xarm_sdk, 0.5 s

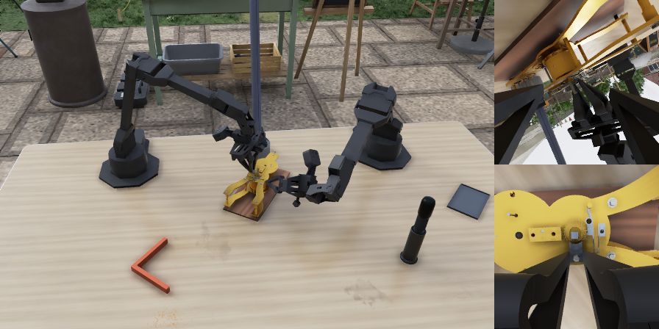R 215 -50 91, 7 12 -99, 85 -53 -1, 12. L 305 19 99, -69 -64 -33, 45 -74 50, 66. Camera 1282 -183 918, -79 9 -60, 11 99 0
right.set_servo_cartesian([214.8, -49.7, 90.8, -179.6, -8.2, 57.9])
right.set_gripper_position(149)
left.set_servo_cartesian([304.8, 19.0, 99.0, 123.4, 53.5, -19.3])
left.set_gripper_position(844)

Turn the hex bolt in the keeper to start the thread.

right.set_servo_cartesian([215.0, -49.3, 87.9, -179.7, -8.0, 57.9])
right.set_gripper_position(20)
left.set_gripper_position(842)
